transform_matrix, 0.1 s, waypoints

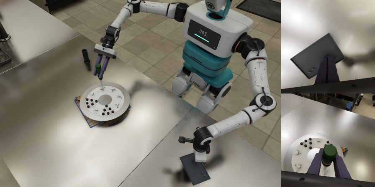R 661 -296 195, 65 27 -71, 39 -92 0, 30. L 534 388 16, -7 7 -99, -72 -70 0, 2. Base. Camera 1029 515 1025, -43 -49 -76, -77 64 1
right matrix: 0.655 0.386 0.650 0.661 0.273 -0.923 0.272 -0.296 0.705 0.000 -0.709 0.195; gripper: 0.030
left matrix: 0.695 -0.715 -0.073 0.534 -0.712 -0.699 0.072 0.388 -0.102 0.002 -0.995 0.016; gripper: 0.002
base: 0.000 0.000 0.000

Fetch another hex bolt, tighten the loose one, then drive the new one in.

right matrix: 0.652 0.384 0.654 0.661 0.272 -0.923 0.270 -0.295 0.708 0.002 -0.706 0.192; gripper: 0.000
left matrix: 0.693 -0.717 -0.068 0.533 -0.714 -0.697 0.068 0.388 -0.097 0.002 -0.995 0.014; gripper: 0.000
